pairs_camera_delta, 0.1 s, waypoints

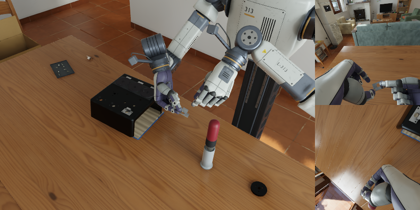R 63 14 856, 61 67 -43, -32 70 64, 0, tips 15 40 124, 17 51 125, 7 45 63, -10 43 56, -22 42 51. L 117 -17 814, -48 55 69, 31 -63 72, 9, tips 15 -29 125, 15 -64 125, 6 -44 74, -10 -40 66, -21 -39 59. Base. Camera 1611, 0 -75 -66

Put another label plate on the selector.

R: position x=-1 y=+0 z=+0 rotation rx=+0.0 ry=-0.1 rz=-0.1 thumb thumb_x=+2 thumb_y=+9 thumb_z=-3 index index_x=+2 index_y=-9 index_z=-4 ring ring_x=+0 ring_y=+0 ring_z=+0 little little_x=+0 little_y=+0 little_z=+0 | L: position x=-2 y=+2 z=+2 rotation rx=-1.2 ry=+0.3 rz=-0.3 grip=-1 thumb thumb_x=+0 thumb_y=+0 thumb_z=+0 index index_x=+0 index_y=+0 index_z=+0 middle middle_x=-1 middle_y=+0 middle_z=+0 ring ring_x=+0 ring_y=+1 ring_z=+0 little little_x=+0 little_y=+0 little_z=+0
